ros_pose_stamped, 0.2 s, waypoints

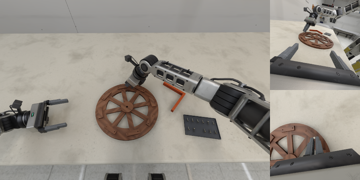R 535 38 42, 23 45 -86, 88 -47 -1, 6. L 355 309 65, 27 -96 -11, -96 -27 0, 109. Base. Head 0 53. Camera 114 0 546, 60 0 -80, 0 -100 0
right_pose: {position: {x: 0.5348, y: 0.0383, z: 0.0425}, orientation: {x: -0.828, y: -0.495, z: -0.223, w: 0.138}}
right_gripper: {position: 0.0061}
left_pose: {position: {x: 0.3545, y: 0.3085, z: 0.0651}, orientation: {x: 0.594, y: -0.447, z: 0.533, w: 0.404}}
left_gripper: {position: 0.1089}
base: {forward: 0.0000, left: 0.0000, turn_left: 0.000}
head: {pan: 0.001, tilt: 0.925}

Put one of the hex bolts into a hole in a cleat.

right_pose: {position: {x: 0.5348, y: 0.0383, z: 0.0403}, orientation: {x: -0.829, y: -0.493, z: -0.223, w: 0.138}}
right_gripper: {position: 0.0000}
base: {forward: -0.0001, left: 0.0000, turn_left: 0.000}
head: {pan: 0.000, tilt: 0.925}
